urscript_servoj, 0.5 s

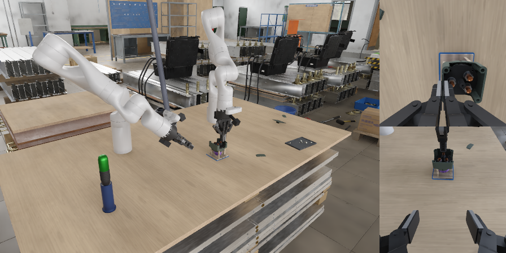R joints -56 56 -63 122 1 31 95, 403 -199 130, 0 74 -67, 100 0 0, 72. L joints 55 34 22 105 -17 43 -21, 405 43 96, 2 0 -100, -5 -100 0, 2. Camera 1218 -855 645, -71 59 -38, 64 77 1
servoj([-0.9846, 0.9820, -1.1050, 2.1262, 0.0137, 0.5376, 1.6562]) # right
rq_move(39) # right
servoj([0.9601, 0.5999, 0.3812, 1.8317, -0.2963, 0.7483, -0.3750]) # left
rq_move(250) # left

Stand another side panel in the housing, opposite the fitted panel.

servoj([0.9565, 0.6052, 0.3779, 1.8329, -0.2993, 0.7413, -0.3721]) # left
rq_move(254) # left
